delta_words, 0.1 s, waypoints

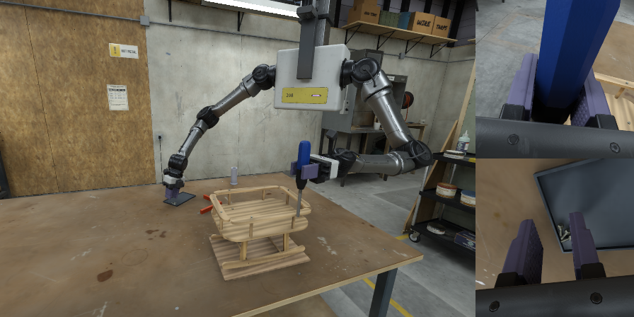R -323 474 1047, -21 97 -11, 57 21 80, 28. L 181 186 601, -87 1 -49, -49 0 87, 32. Base. Camera 519, 1 25 97, 100 -3 0

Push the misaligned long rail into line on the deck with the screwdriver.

R near 1 tipaway 0 L left 1 up 1 away 2 close 11 B500500500
